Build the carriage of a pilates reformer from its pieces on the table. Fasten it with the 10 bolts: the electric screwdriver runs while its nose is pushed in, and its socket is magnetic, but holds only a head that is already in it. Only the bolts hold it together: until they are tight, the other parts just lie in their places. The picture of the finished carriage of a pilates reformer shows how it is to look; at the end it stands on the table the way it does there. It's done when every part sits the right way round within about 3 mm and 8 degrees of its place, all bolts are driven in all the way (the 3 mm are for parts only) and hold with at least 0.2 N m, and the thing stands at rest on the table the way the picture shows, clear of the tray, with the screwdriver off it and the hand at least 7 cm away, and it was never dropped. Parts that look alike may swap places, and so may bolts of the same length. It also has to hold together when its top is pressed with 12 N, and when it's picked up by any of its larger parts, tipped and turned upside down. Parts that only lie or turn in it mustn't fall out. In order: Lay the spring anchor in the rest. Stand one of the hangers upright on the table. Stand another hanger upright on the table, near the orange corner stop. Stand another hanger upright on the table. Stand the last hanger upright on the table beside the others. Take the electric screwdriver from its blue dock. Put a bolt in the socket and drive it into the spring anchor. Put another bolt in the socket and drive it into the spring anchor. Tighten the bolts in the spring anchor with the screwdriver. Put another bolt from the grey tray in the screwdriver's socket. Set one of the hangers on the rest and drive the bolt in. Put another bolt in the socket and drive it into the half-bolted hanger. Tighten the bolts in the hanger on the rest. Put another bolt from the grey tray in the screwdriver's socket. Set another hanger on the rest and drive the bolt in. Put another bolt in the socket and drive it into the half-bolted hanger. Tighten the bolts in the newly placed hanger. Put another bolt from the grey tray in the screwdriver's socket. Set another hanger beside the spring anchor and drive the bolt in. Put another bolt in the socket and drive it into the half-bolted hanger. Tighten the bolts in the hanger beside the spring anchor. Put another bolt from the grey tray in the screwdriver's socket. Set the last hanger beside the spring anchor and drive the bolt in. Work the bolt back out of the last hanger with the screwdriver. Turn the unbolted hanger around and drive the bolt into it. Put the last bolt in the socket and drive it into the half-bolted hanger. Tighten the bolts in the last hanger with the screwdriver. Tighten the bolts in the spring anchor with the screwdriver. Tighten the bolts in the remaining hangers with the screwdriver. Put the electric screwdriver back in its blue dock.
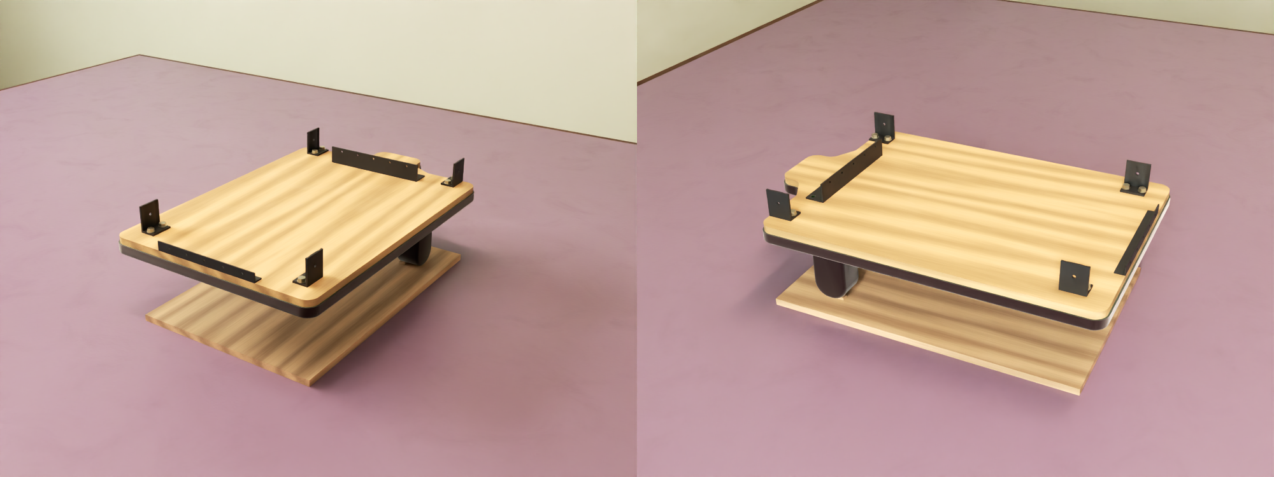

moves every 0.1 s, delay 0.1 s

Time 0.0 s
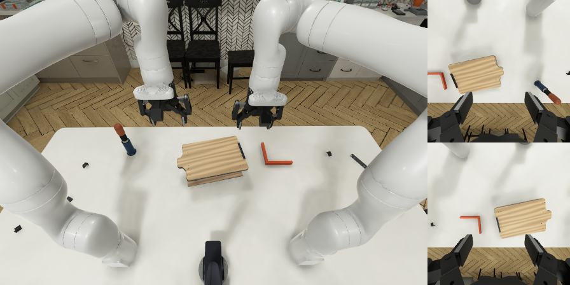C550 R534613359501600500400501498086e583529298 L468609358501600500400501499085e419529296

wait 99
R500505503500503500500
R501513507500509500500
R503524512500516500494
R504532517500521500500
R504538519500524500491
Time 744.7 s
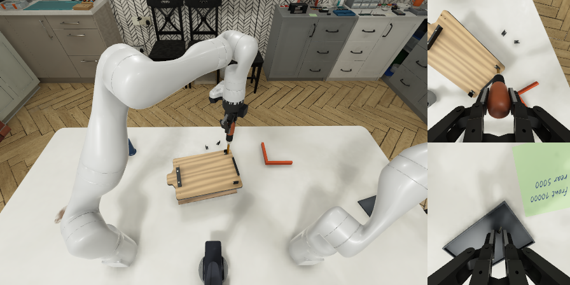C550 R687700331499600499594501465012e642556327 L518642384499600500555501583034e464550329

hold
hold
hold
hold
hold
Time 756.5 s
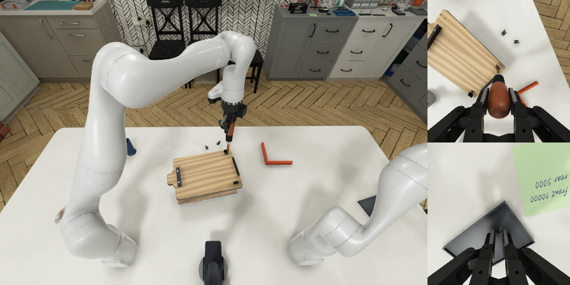C550 R687700331499600499594501465012e642556327 L517642384500600500555500583034e463549329

hold
L500504501
L500510501
L500509500
L499501500
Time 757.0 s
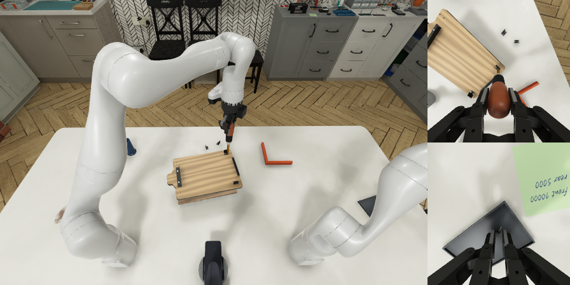C550 R687700331499600499594501465012e642556327 L517643384500600500555500583034e463549329

L499498499
L500498500
hold
hold
hold
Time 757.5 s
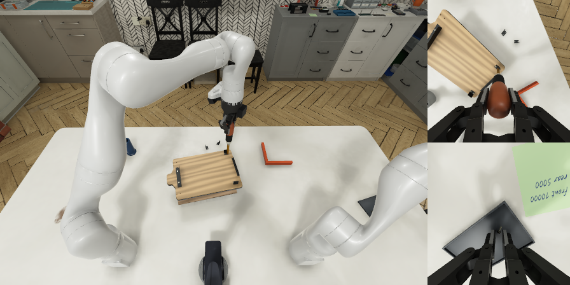C550 R687700331499600499594501465012e642556327 L517642384500600500555500583034e463549329

hold
hold
hold
hold
hold
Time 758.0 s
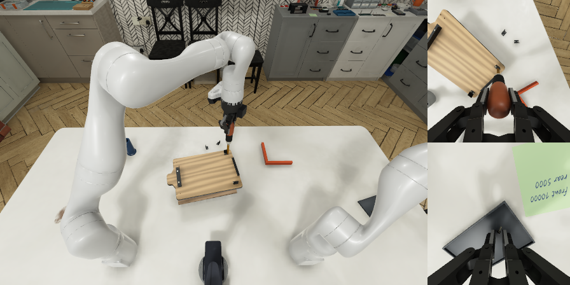C550 R687700331499600499594501465012e642556327 L517642384500600500555500583034e463549329

hold
hold
hold
hold
hold
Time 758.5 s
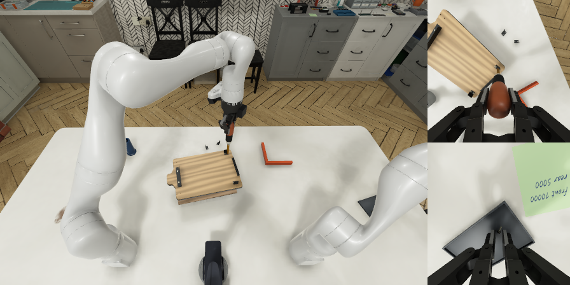C550 R687700331499600499594501465012e642556327 L517642384500600500555500583034e463548329

hold
hold
hold
hold
hold
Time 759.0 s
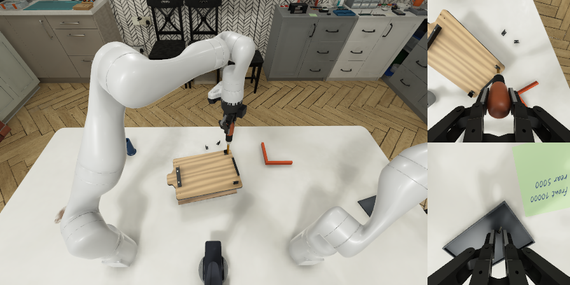C550 R687700331499600499594501465012e642556327 L517642384500600500555500583034e463548329

hold
hold
hold
hold
hold
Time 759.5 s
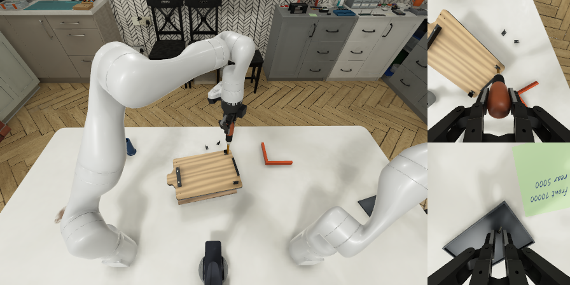C550 R687700331499600499594501465012e642556327 L517642384500600500555500583034e463548329

hold
hold
hold
hold
hold
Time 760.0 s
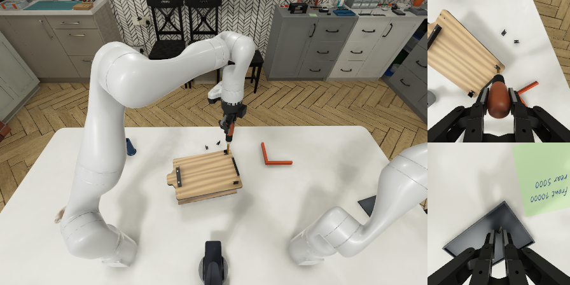C550 R687700331499600499594501465012e642556327 L517642384500600500555500583034e463548329

hold
hold
hold
hold
hold
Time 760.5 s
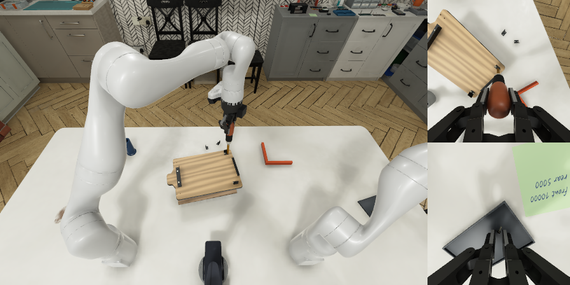C550 R687700331499600499594501465012e642556327 L517642384500600500555500583034e463548329

hold
hold
hold
hold
hold
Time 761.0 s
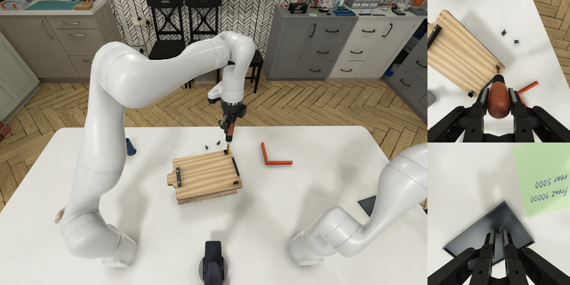C550 R687700331499600499594501465012e642556327 L517642384500600500555500583034e463548329

hold
hold
hold
hold
hold
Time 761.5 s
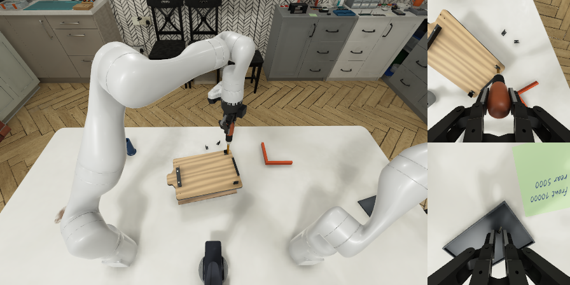C550 R687700331499600499594501465012e642556327 L517642384500600500555500583034e463548329

hold
hold
hold
hold
hold
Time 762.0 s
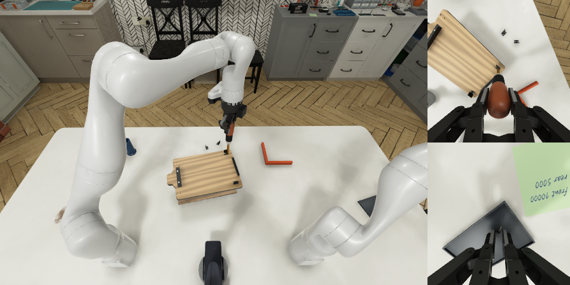C550 R687700331499600499594501465012e642556327 L517642384500600500555500583034e463548329

hold
hold
hold
hold
hold
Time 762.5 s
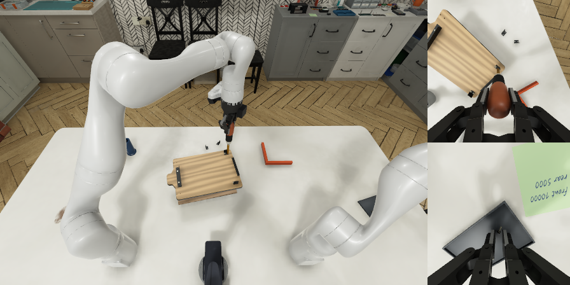C550 R687700331499600499594501465012e642556327 L517642384500600500555500583034e463548329

hold
hold
hold
hold
hold
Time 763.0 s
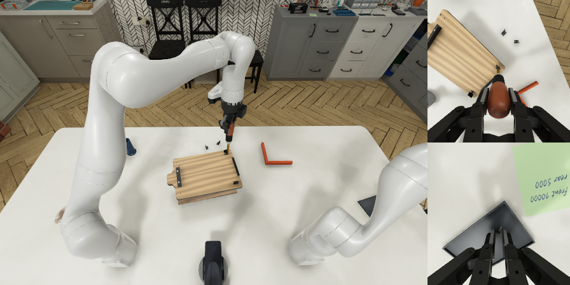C550 R687700331499600499594501465012e642556327 L517642384500600500555500583034e463548329

hold
hold
hold
hold
hold
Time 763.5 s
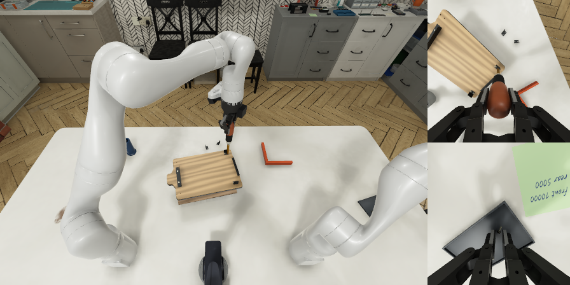C550 R687700331499600499594501465012e642556327 L517642384500600500555500583034e463548329

hold
hold
hold
hold
hold
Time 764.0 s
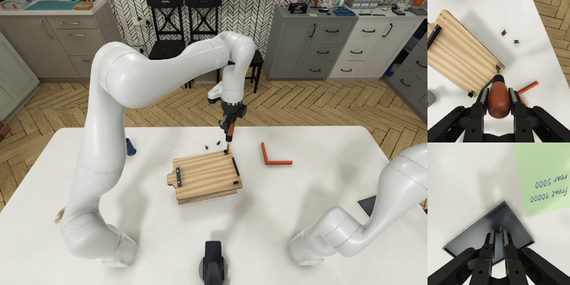C550 R687700331499600499594501465012e642556327 L517642384500600500555500583034e463548329

hold
hold
hold
hold
hold
